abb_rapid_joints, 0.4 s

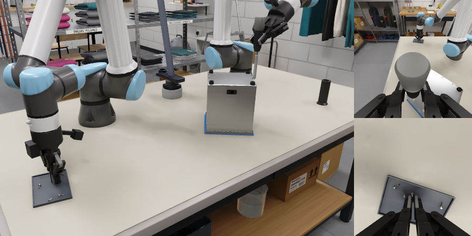R joints -55 12 129 142 90 28, 417 -697 31, -1 1 -100, 99 12 -1, 4. L joints 10 0 109 122 36 -73, 500 12 347, 0 -82 -57, -100 0 0, 29. Camera 1220 -866 521, -74 54 -39, 59 81 0
T_ROB_R: MoveAbsJ [-55.1,12.3,129.4,141.7,90.0,28.1], vmax, fine, tool0;
T_ROB_R: g_MoveTo 4.4;
T_ROB_L: MoveAbsJ [9.6,0.1,108.8,122.3,36.2,-73.5], vmax, fine, tool0;
T_ROB_L: g_MoveTo 28.6;

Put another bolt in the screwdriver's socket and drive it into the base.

T_ROB_R: MoveAbsJ [-55.1,12.3,129.8,142.1,90.0,28.1], vmax, fine, tool0;
T_ROB_R: g_MoveTo 7.2;
T_ROB_L: MoveAbsJ [9.5,0.2,109.1,122.5,36.1,-73.7], vmax, fine, tool0;
T_ROB_L: g_MoveTo 18.8;
